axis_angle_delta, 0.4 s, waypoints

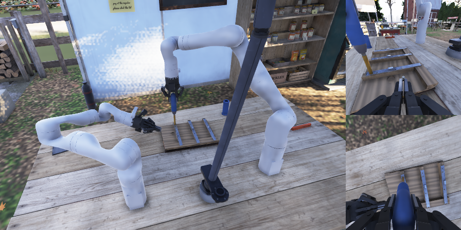R 507 37 983, -1 -1 -100, -29 -96 1, 32. L 430 160 849, -32 -88 -36, -94 34 1, 2. Camera -545 268 1596, 81 -17 -56, -24 -97 -5

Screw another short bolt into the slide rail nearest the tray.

right position: -0.1 0.0 -0.5; rotation: -0.73 0.09 -0.67 0.5; gripper: 2.3
left position: 0.0 0.0 0.0; rotation: 1.00 0.06 0.08 0.4; gripper: 0.0
